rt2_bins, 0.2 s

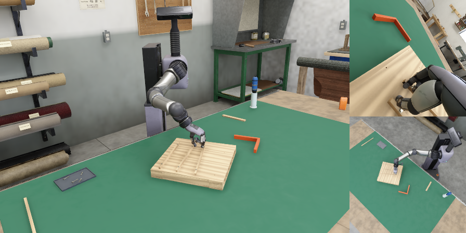R 210 -680 52, 1 0 -100, 98 -21 1, 10, tips 13 25 103, 12 57 106, 5 37 63, -9 34 55. Base. Camera 243 -1834 654, -11 92 -37, 99 10 -4

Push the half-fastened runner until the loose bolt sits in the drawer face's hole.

0 128 128 128 128 128 128 113 128 127 128 128 128 128 128 128 128 128 128 128 128 128 128
